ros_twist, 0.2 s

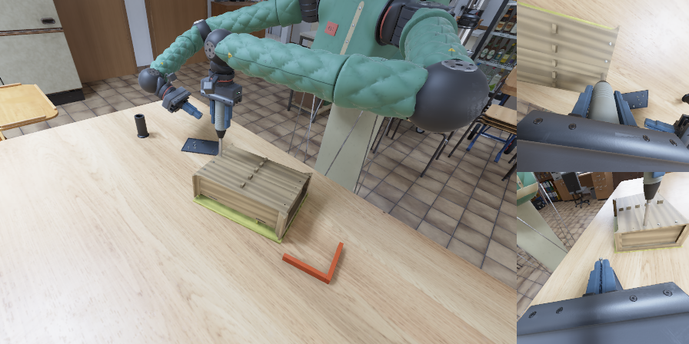R 686 -120 154, -55 71 -44, 79 61 0, 2. L 700 88 233, 2 0 -100, 47 -88 0, 37. Base. Camera 1028 725 621, -48 -61 -63, -83 55 9

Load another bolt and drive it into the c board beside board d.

right_twist: {linear: {x: -0.010, y: 0.087, z: 0.048}, angular: {x: 0.61, y: 0.41, z: -0.47}}
right_gripper: {position: 0.000}
left_twist: {linear: {x: 0.000, y: -0.002, z: 0.000}, angular: {x: 0.00, y: 0.00, z: 0.00}}
left_gripper: {position: 0.027}
cmd_vel: {linear: {x: 0.000, y: 0.000}, angular: {z: 0.00}}
